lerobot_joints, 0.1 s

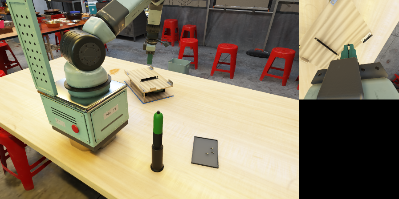R joints 19 55 38 91 -34 39 -87, 549 61 149, 7 17 -98, 89 44 14, 6. Camera -430 -567 579, 72 46 -51, 54 -84 -1
{"j1.pos": 18.6, "j2.pos": 55.3, "j3.pos": 37.6, "j4.pos": 91.5, "j5.pos": -34.0, "j6.pos": 39.4, "j7.pos": -86.6, "grip.pos": 6}

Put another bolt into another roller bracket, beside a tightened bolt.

{"j1.pos": 13.2, "j2.pos": 56.9, "j3.pos": 37.8, "j4.pos": 90.1, "j5.pos": -36.3, "j6.pos": 42.3, "j7.pos": -89.1, "grip.pos": 0}
